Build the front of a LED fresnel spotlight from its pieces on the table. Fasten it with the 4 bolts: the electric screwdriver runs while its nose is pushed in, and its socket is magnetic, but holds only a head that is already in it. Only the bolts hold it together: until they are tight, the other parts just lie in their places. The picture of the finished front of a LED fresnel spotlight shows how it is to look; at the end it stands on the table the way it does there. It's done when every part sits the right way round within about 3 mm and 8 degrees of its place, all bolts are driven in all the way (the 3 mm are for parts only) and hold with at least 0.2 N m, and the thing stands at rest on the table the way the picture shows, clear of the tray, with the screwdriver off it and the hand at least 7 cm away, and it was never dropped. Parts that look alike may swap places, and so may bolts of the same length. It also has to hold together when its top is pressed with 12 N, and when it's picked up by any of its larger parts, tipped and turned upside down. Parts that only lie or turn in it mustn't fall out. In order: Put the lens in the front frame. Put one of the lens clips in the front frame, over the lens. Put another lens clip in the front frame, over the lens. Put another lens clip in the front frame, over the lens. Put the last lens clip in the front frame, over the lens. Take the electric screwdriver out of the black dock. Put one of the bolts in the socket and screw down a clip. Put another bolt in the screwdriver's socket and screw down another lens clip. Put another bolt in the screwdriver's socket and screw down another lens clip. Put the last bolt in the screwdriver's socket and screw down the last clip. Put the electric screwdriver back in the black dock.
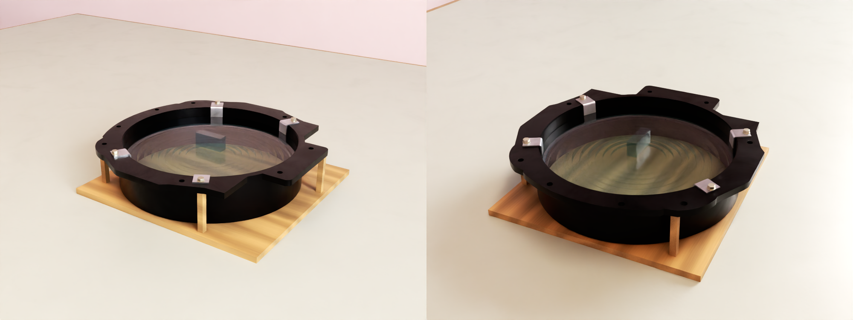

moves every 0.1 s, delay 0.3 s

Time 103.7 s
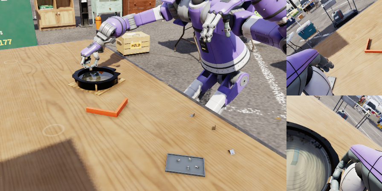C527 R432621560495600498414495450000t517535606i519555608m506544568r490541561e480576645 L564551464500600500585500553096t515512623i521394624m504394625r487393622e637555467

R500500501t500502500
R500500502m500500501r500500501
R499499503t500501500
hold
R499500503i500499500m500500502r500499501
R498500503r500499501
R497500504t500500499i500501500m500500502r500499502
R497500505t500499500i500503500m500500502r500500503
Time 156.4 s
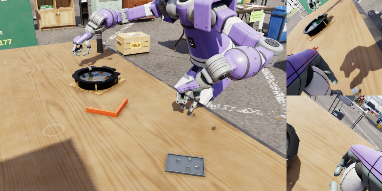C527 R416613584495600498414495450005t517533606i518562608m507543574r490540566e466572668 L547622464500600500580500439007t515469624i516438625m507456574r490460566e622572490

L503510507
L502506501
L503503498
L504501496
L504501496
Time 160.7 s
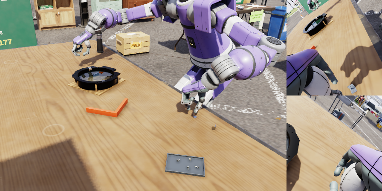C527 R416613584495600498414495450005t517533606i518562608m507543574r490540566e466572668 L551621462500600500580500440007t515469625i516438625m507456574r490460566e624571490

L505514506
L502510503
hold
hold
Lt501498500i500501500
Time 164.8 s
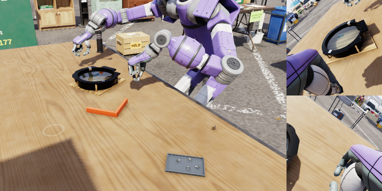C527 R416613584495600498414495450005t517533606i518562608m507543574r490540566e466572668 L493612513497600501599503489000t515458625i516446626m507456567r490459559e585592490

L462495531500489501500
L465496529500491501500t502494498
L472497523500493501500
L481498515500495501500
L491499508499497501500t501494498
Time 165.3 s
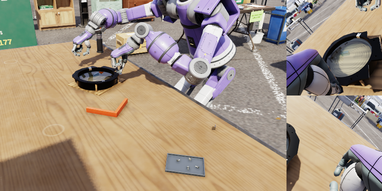C527 R416613584495600498414495450005t517533606i518562608m507543574r490540566e466572668 L472610529496600501600504509000t515458625i516446626m507456567r490459559e557598501

L497499503
hold
hold
hold
hold
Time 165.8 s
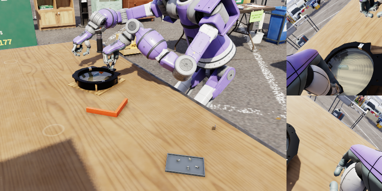C527 R416613584495600498414495450005t517533606i518562608m507543574r490540566e466572668 L463609536495600500598505517000t515458625i516446626m507456567r490459559e547598507

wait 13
L499504501501501500500
L499508503501502500500
L499513504501504500500
L499517505500505500500
L499516504500504501500
L499511502
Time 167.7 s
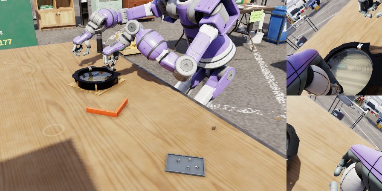C527 R416613584495600498414495450005t517533606i518562608m507543574r490540566e466572668 L463610537495600501599505516000t515458625i516446626m507456567r490459559e547598507

L500509501501501500500
L500507500
L500504500500500500500
L500501500
hold
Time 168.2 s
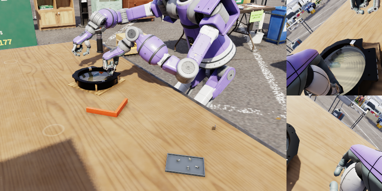C527 R416613584495600498414495450005t517533606i518562608m507543574r490540566e466572668 L462617539495600502599505510000t515458625i516446626m507456567r490459559e550601508

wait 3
L500501500
L499502500
hold
L500502500
L500503500
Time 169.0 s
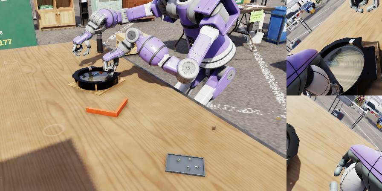C527 R416613584495600498414495450005t517533606i518562608m507543574r490540566e466572668 L462618539494600501599506510000t515458625i516446626m507456567r490459559e551601508

L500500500
hold
hold
hold
hold
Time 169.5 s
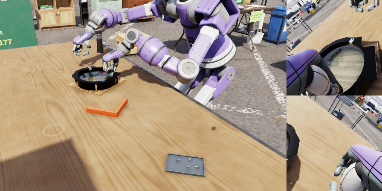C527 R416613584495600498414495450005t517533606i518562608m507543574r490540566e466572668 L462618539494600501599506510000t515458624i516446626m507456567r490459559e551602509

hold
hold
Lt501496499i501505499
Lt500499500i500501500
Lt500501500i500499500
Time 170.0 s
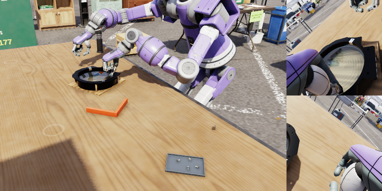C527 R416613584495600498414495450005t517533606i518562608m507543574r490540566e466572668 L462618539494600501599506510000t515458624i516446626m507456567r490459559e550601509

Lt500501500
Lt500502500i500498500
Lt500503500i499498500
Li499497500
Lt500502500i500499500m500500501r500500501
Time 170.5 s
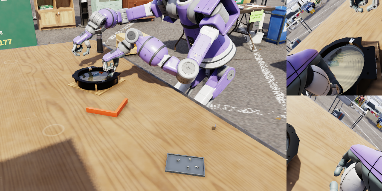C527 R416613584495600498414495450005t517533606i518562608m507543574r490540566e466572668 L462618539494600501599506510000t515460625i516445626m507456567r490459559e550601509

Lm500501503r500501503
Lm500500502r500501503
Lt500502500m500500502
hold
Lm500500501
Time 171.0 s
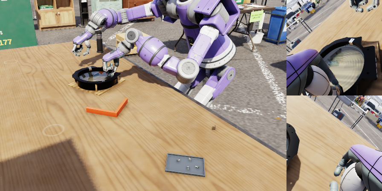C527 R416613584495600498414495450005t517533606i518562608m507543574r490540566e466572668 L462618539494600501599506510000t515462625i516443626m507457569r490459561e551602509

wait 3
Lt501502500
Lt501504500i500499499
L500498500t500503500i500500499
L500496500t500508501i499496500m500500502r500500502
L500495500i499497500r500500503
L500496500t499509500i499495500m500500502r500500503
L500497500t500508500m500500502r500500502
L502498501500502499500i500498500
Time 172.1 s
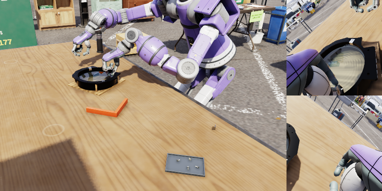C527 R416613584495600498414495450005t517533606i518562608m507543574r490540566e466572668 L462618539494600501599506510000t515464624i516442625m507456571r490460562e550601508

L505499502499505497500t500505501
L507499502499507496500t499502501
L507499501499507496500t500498500
L506499500499505498500t500495500
L506499500
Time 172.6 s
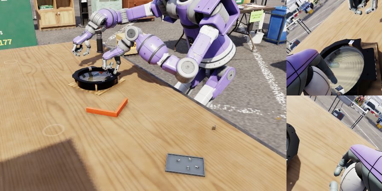C527 R416613584495600498414495450005t517533606i518562608m507543574r490540566e466572668 L463616539497600501600503505012t515474624i516438625m507456574r490460566e549600507

L507498500t500497500
L507498499
L507499499
L507500500
L507500500
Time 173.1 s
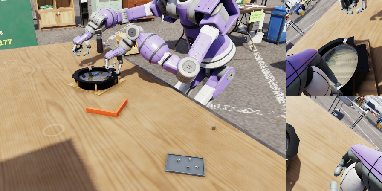C527 R416613584495600498414495450005t517533606i518562608m507543574r490540566e466572668 L466615539499600500600501500008t515470624i516438625m507456574r490460566e551599506

L507500500
L506501500
L505501500
L504500500
L503499499
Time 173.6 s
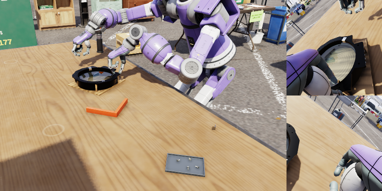C527 R416613584495600498414495450005t517533606i518562608m507543574r490540566e466572668 L470615539499600500600501500007t515469624i516438625m507456574r490460566e554600505

L502496500
L500493500
L497488496
L495484488
L495485486
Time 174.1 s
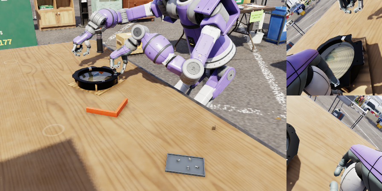C527 R416613584495600498414495450005t517533606i518562608m507543574r490540566e466572668 L472615539499600500600501500007t515469624i516438625m507456574r490460566e554600504

L496490488
L497496494
hold
hold
hold
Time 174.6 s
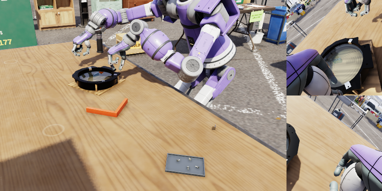C527 R416613584495600498414495450005t517533606i518562608m507543574r490540566e466572668 L470608534500600500600500500007t515469624i516438625m507456574r490460566e552597502

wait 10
Li500499500
Lt499506501i499491502
Lt499520502i498476502
Lt500532501i499465500
Lt501533498i501470497
Lt500524496i501481496
Lt500513497
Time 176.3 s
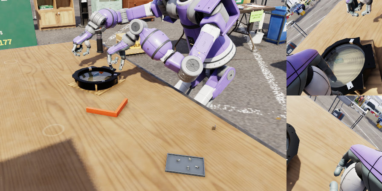C527 R416613584495600498414495450005t517533606i518562608m507543574r490540566e466572668 L470608534500600500600500500020t515477626i515427627m507456574r490460566e552596502

hold
hold
hold
hold
hold
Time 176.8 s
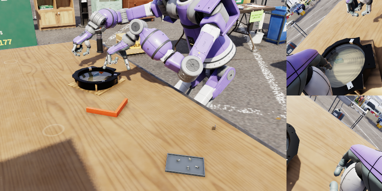C527 R416613584495600498414495450005t517533606i518562608m507543574r490540566e466572668 L470608534500600500600500500072t515513623i515394624m507456574r490460566e552596502

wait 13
Le500491492
Le501478481
Le502469475
Le502466476
Le502464479
Le501463481
Le500463484
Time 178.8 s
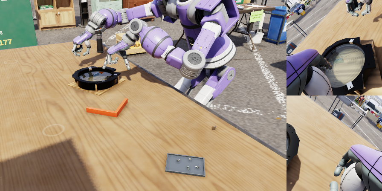C527 R416613584495600498414495450005t517533606i518562608m507543574r490540566e466572668 L470608534500600499600500500072t515513623i515394624m507456574r490460566e553589496

Le499463487
Le498462489
Le498463492
Le498468495
L500499499
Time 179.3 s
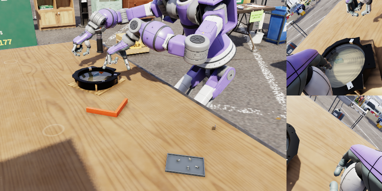C527 R416613584495600498414495450005t517533606i518562608m507543574r490540566e466572668 L470608534500600500600500500072t515513623i515394624m507456574r490460566e553570487

hold
hold
hold
hold
hold
Lt500499500i500501500
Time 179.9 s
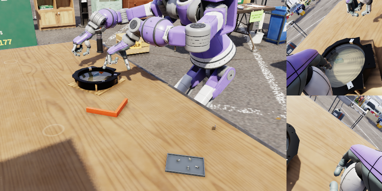C527 R416613584495600498414495450005t517533606i518562608m507543574r490540566e466572668 L470608534500600500600500500072t515513623i515394624m507456574r490460566e553558484

L500500500500502500500t500494502i500506502
L500501501500505500500t500489501i500511501
L499502501500511500500t500486501i500515499
L499504502500518500500t500489498i500511496
L498505503500524501500t500491493i500510488
L498505503501528501500t500489486i501512484e502497499
L498505503501531501500t500490485i501510488
L498504503501531502500t501490489i502510494
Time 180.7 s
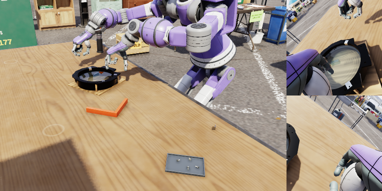C527 R416613584495600498414495450005t517533606i518562608m507543574r490540566e466572668 L470609534500600500599500484049t515497624i515412623m507456574r490460566e554558484

L498506504501531501500t501488495i501509499
L498505504501531501500t501490498i500505500
L498505505501531501500t501491499i500505500
L498505504501531501500t500502499i501502499
L498506504501531501500t500498498i501508496m500500498r500500498
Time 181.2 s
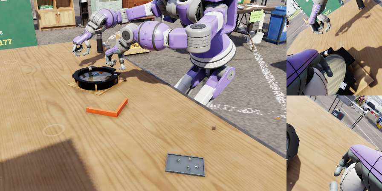C527 R416613584495600498414495450005t517533606i518562608m507543574r490540566e466572668 L469612536498600501577502437023t516480607i517429608m507456574r490460566e552559484

L498506504501531501500t501490496i503514494m500500497r500500497
L498506504501529500500t502485495i503516493m500500497r500500497
L498504503501526500500t502487495i502510496m500500497r500500497e476500518
L498503502500520500500t500506503i498489506m499500502r500500503
L498502501500514500500i497487507m499500504
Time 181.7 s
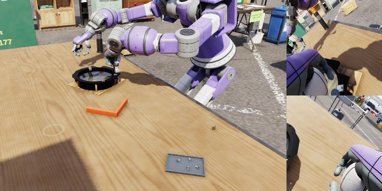C527 R416613584495600498414495450005t517533606i518562608m507543574r490540566e466572668 L468615538498600504532505405008t517471605i519440604m507456572r490460564e543565491

L499501501500507500500t499509504i498489505
Lm500500502
L500500500
hold
hold
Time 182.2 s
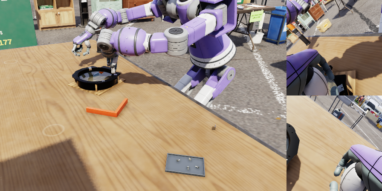C527 R416613584495600498414495450005t517533606i518562608m507543574r490540566e466572668 L467616539500600506500506400009t518470605i518436608m506456574r490460566e534566498

hold
L500502500
L500506500
L500509500
L500510500
L501508500500501500500
hold
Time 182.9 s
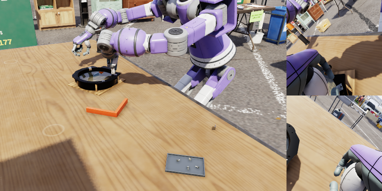C527 R416613584495600498414495450005t517533606i518562608m507543574r490540566e466572668 L467618540500600506500506400011t518471606i518435608m506457574r490460566e534566498

L500501500
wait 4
L500501500
L500502500
L500503500
L500503500
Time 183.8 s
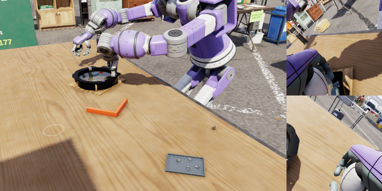C527 R416613584495600498414495450005t517533606i518562608m507543574r490540566e466572668 L467620539500600506499506400011t518471606i518435608m506457574r490460566e534568499

L500500500
Lt500500501
hold
hold
hold
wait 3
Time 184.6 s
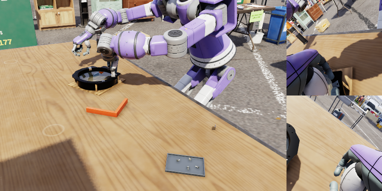C527 R416613584495600498414495450005t517533606i518562608m507543574r490540566e466572668 L467621539500600506499506400011t518471606i518435608m506457574r490460566e534568499

L500501501
L500501502
L500501503
hold
L500501502
L500501503
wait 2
L500500500
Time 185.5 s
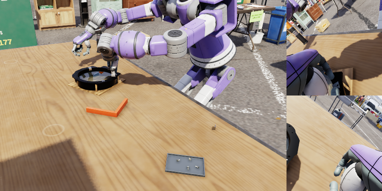C527 R416613584495600498414495450005t517533606i518562608m507543574r490540566e466572668 L467621540500600506499506400011t518471606i518435608m506457574r490460566e534568499

L500498499
L500495498
L499492499
L494489499498500500500
L488486499496500500500
L486488498495500500500
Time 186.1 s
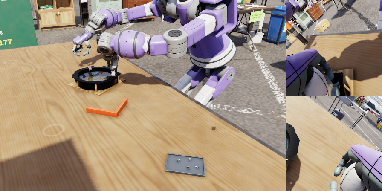C527 R416613584495600498414495450005t517533606i518562608m507543574r490540566e466572668 L467620540500600506499506400011t517471606i518435608m506457574r490460566e534568499

L489493498496500500500
L494498499
hold
hold
hold
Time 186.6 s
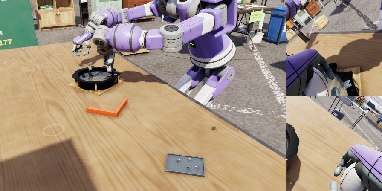C527 R416613584495600498414495450005t517533606i518562608m507543574r490540566e466572668 L462615539500600500499500400011t517471606i518435608m506457574r490460566e529564502

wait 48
B499502500
B497506500
B494512500
L501499499 B492517500
B489522500
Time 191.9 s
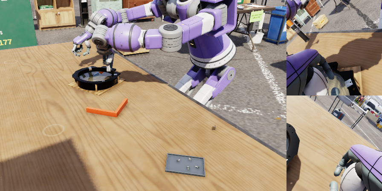C527 R417613584496600498414495450005t517533606i518562608m507543574r490540566e467572668 L462615539500600500500500400011t517471606i518435608m506457574r490460566e530563502

B487526500
B486529500
B484532500
B482535500
B482537500
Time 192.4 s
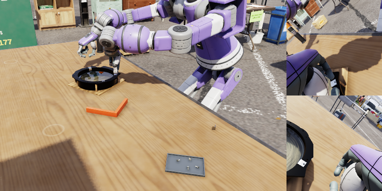C527 R428613577495600498414495450005t517533606i518562608m507543574r490540566e478572661 L473614532500600500499500400011t517471606i518435608m506457574r490460566e541563495

B481538500
B481538501
B481538501
B481538500
B482536500
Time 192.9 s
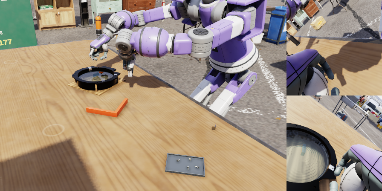C527 R445613567495600498414495450005t517533606i518562608m507543574r490540566e493572652 L490614522500600500500500400011t517471606i518435608m506457574r490460566e556563486

B483535500
B484532500
B486528500
B488524500
B490520500
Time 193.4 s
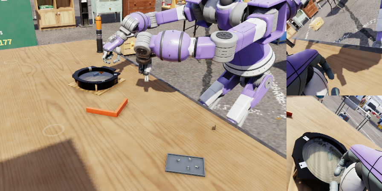C527 R463613556495600498414495449005t517533606i518562608m507543574r490540566e511572641 L508614511500600500500500400011t517471606i518435608m506457574r490460566e574563475

B492515500
B495510500
hold
hold
hold
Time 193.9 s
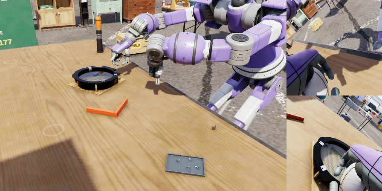C527 R474612549495600498414495449005t517533606i518562608m507543574r490540566e524572634 L519614504500600500500500400011t517471606i518435608m506457574r490460566e587563468

hold
hold
hold
hold
hold
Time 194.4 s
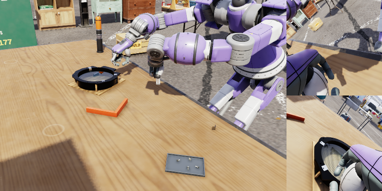C527 R474613549495600498414495449005t517533606i518562608m507543574r490540566e524572634 L519614504500600500500500400011t517471606i518435608m506457574r490460566e587563468

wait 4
Lt500502503i499497504
Lt500510512i497487514
Lt501522517i497472516
Lt499532513i499469510
Lt498528505i500476502
hold
Lt498508498i500496499
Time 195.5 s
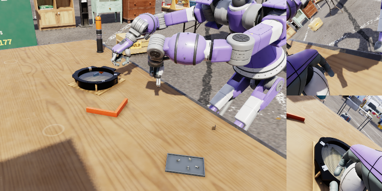C527 R474613549495600498414495449005t517533606i518562608m507543574r490540566e524572634 L519614504500600500500500400039t518488622i515412624m506457574r490460566e587563467

hold
hold
Lt500501500
hold
L501500498500499500500t500490502i500505502
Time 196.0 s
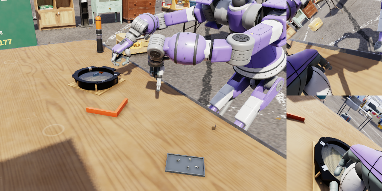C527 R474613549495600498414495449005t517533606i518562608m507543574r490540566e524572634 L519614504500600500500500400072t515512623i515395624m506457574r490460566e587563467

L504500494500496500500t500484502i500510502
L510501487500491501500t500486501i500511501
L518502478500485502500t500490500i500512500
L524503469500480503500t500491499i500510499
L528503463500477503500t500489500i500511500e552500464
L528502461499475503500t500488500i500512500
